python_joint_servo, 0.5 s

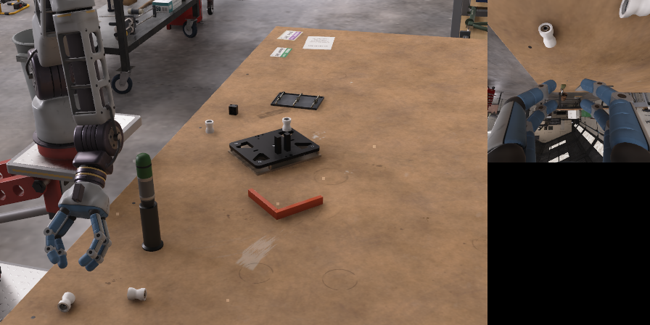R joints 48 32 134 -135 39 77, 579 -481 125, 10 -76 -64, 99 13 0, 37, tips 18 -26 147, 18 26 147, -18 27 147, -18 -27 147. Torso joints 380. Base. Camera 1272 -1474 928, -29 84 -46, 95 31 -4
arm.servo_j([0.838, 0.554, 2.332, -2.364, 0.682, 1.339])
arm.gripper.move(0.037)
arm.move_thumb(0.018, -0.026, 0.147)
arm.move_index(0.018, 0.026, 0.147)
arm.move_middle(-0.018, 0.027, 0.147)
arm.move_ring(-0.018, -0.027, 0.147)
torso.move(0.380)
base.move(0.000, 0.000, 0.000)

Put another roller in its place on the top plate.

arm.servo_j([0.909, 0.667, 2.428, -2.609, 0.921, 1.543])
arm.move_index(0.018, 0.027, 0.147)
